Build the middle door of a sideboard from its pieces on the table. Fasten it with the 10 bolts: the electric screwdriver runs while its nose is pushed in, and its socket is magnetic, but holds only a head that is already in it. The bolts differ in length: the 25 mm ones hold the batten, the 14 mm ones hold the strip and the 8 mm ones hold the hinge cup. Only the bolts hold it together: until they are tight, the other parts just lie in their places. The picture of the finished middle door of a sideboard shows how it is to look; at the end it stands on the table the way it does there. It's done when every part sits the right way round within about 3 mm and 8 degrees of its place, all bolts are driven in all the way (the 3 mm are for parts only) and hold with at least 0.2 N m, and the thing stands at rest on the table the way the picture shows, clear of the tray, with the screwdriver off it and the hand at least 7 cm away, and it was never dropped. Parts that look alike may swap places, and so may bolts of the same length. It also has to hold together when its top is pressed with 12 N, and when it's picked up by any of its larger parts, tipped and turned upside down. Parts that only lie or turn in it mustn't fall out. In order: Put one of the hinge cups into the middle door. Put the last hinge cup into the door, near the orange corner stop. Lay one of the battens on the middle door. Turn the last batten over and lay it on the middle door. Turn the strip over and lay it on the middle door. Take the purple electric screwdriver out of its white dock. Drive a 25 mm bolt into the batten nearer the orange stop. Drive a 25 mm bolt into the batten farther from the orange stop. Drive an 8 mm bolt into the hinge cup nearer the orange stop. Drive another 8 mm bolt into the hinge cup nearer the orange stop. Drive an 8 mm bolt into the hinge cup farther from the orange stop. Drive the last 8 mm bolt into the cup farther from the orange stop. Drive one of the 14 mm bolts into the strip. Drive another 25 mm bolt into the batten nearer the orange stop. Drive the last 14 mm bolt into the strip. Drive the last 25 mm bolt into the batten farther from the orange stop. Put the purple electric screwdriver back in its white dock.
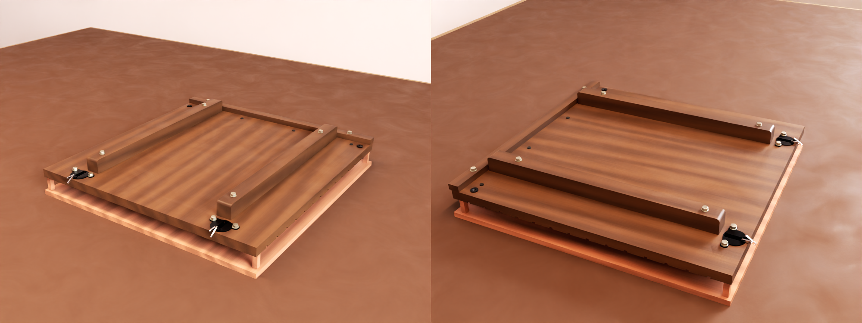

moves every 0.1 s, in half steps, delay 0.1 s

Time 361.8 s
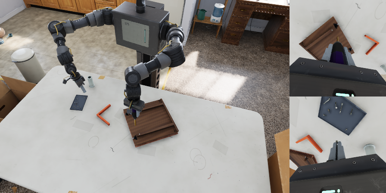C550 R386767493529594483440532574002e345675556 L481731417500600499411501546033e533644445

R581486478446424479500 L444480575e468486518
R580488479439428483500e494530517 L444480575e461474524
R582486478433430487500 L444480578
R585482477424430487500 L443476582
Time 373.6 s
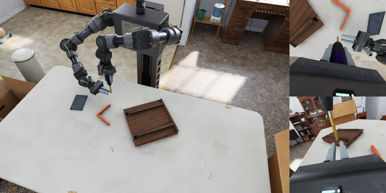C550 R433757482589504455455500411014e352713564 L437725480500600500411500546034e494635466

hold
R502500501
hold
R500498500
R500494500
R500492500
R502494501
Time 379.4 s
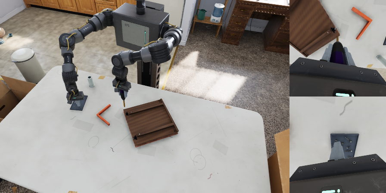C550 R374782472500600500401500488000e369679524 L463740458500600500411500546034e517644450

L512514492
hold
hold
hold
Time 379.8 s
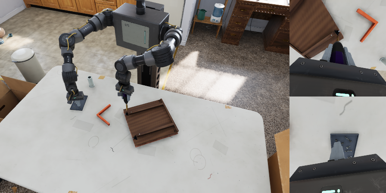C550 R374782472500600500401500488000e369679524 L466744456500600500411500546034e520646448

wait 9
L500498500
L499498497
L498500495
L498502495
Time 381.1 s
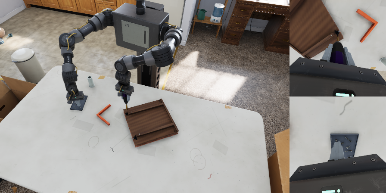C550 R374782472500600500401500488000e369679524 L466744455500600500411500546034e520646448

L498504495
L500506496
L501508498
L500510500
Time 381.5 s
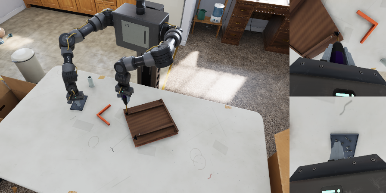C550 R374782472500600500401500488000e369679524 L466745454500600500411500546034e519647448

L499510502
L499508502
L502506501
L502506501
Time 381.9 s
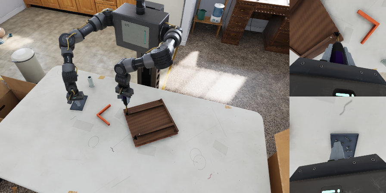C550 R374782472500600500401500488000e369679524 L465748454500600500411500546034e519649448

L500506500
L500504500
L500498500
hold
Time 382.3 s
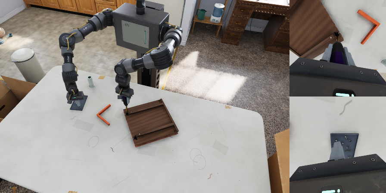C550 R374781472500600500401500488000e369679524 L466749454500600500411500546034e519650447

hold
hold
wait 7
L502502501
L502504501
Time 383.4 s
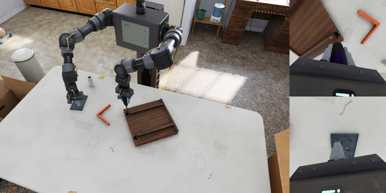C550 R374782472500600500401500488000e369679524 L466749454500600500411500546034e519650447

L500508500
L500508500
hold
hold
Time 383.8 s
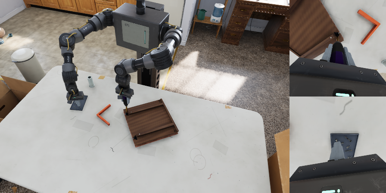C550 R374781472500600500401500488000e369679524 L466749454500600500411500546034e519650447

hold
hold
Le505520494
L500506500
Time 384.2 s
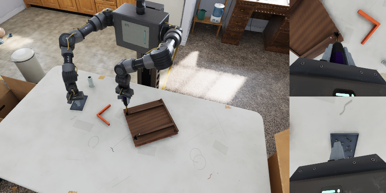C550 R374782472500600500401500488000e369679524 L466749454500600500411500546034e519650447

L503508499
L503508499
hold
L500508500
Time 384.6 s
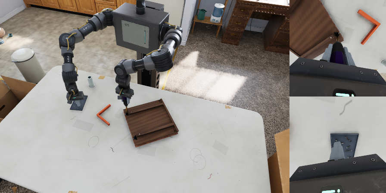C550 R374781472500600500401500488000e369679524 L466749454500600500411500546034e520653446

hold
R500504500 L500508500
R498506499500498500500
R499510497 L502508501
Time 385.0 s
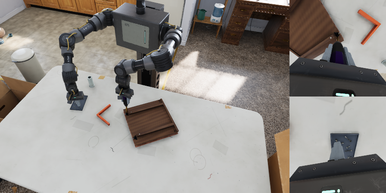C550 R374782472500600500401500488000e369679524 L465750454500600500411500546034e519653446

R499510497500498500500 L502510501
R500512500500498500500
R498510499500498500500
R499510497500498500500
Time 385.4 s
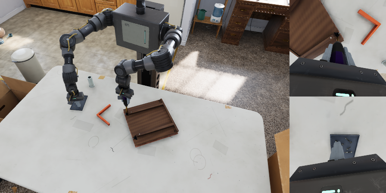C550 R374784472500600500401500486000e370681523 L466750454500600499411500546034e519653446

R499506497 L500508500
R500506500
R500506500 L500510500
R500506500
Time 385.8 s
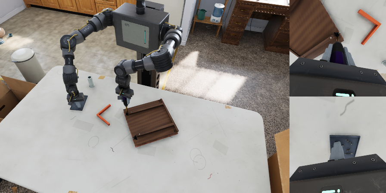C550 R374785472500600500401500485000e370682523 L465750454500600500411501546034e519653446

R501504498
R501504498
R500506500
R500506500 L502512501
